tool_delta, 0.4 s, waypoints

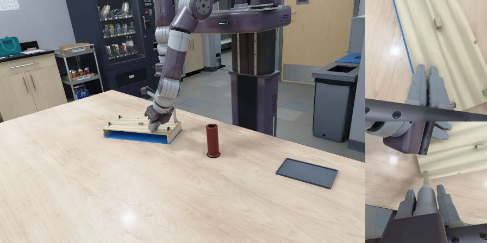R -75 318 1053, -1 100 -2, -92 0 38, 36. L -159 428 989, -40 81 43, 74 0 68, 8. Base. Camera 487, -4 39 92, 99 10 0

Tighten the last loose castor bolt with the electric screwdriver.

R499500504500500501464 L500500501500500500501 B500500500
